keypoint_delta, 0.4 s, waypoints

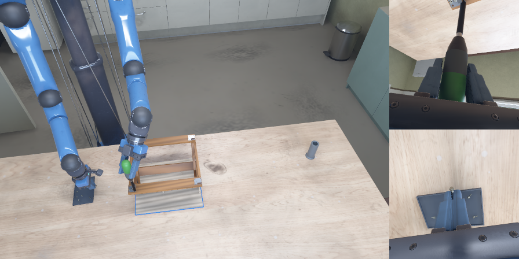R -517 1219 757, 8 99 12, 17 11 -98, 2. L -282 953 648, -30 76 -58, 89 0 -46, 38. Base. Camera 2051, -2 74 67, 100 3 0

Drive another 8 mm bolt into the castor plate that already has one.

R507468480603454538609453549 L499505499492501506509501497 B500500500
